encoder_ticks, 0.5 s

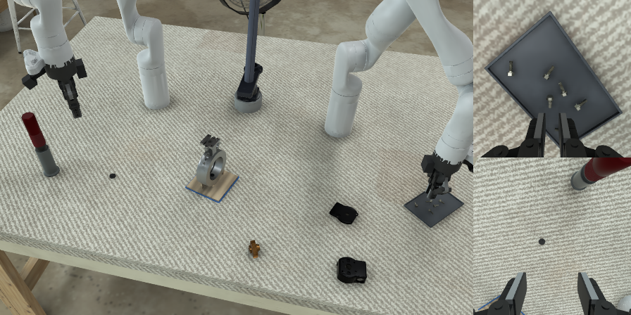R joints -5 14 4 97 -1 70 -43, 451 -381 273, -1 1 -100, -79 -62 0, 51. L joints -23 35 31 118 -31 35 -24, 335 603 61, 1 0 -100, 99 17 1, 13. Camera 1250 253 989, -69 -16 -70, -23 97 0
1993,2209,2093,3149,2032,2840,1563,51,1786,2448,2402,3387,1690,2450,1778,13

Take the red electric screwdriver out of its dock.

1855,2255,2109,3053,2026,2884,1893,51,1787,2448,2402,3387,1690,2449,1778,13
